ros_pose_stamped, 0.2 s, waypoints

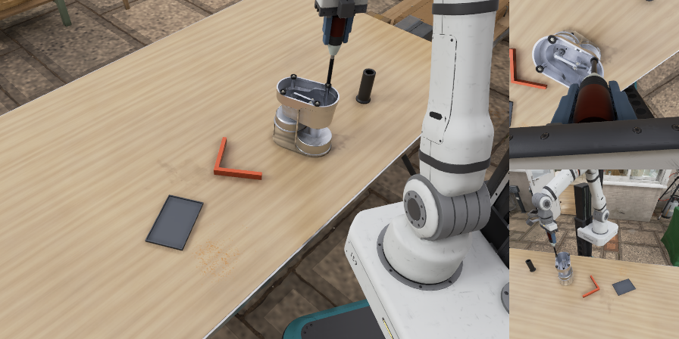R 51 -514 1091, -1 -1 -100, -100 10 1, 37. Base. Camera 508 372 1679, -19 -65 -74, -96 27 1
pose: {position: {x: 0.0512, y: -0.5136, z: 1.0908}, orientation: {x: 0.672, y: -0.740, z: 0.000, w: 0.006}}
gripper: {position: 0.0369}
base: {forward: 0.0000, left: 0.0000, turn_left: 0.000}

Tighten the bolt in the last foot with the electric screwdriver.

pose: {position: {x: 0.0511, y: -0.5136, z: 1.0896}, orientation: {x: 0.672, y: -0.741, z: 0.000, w: 0.006}}
gripper: {position: 0.0002}
base: {forward: 0.0000, left: -0.0001, turn_left: 0.001}
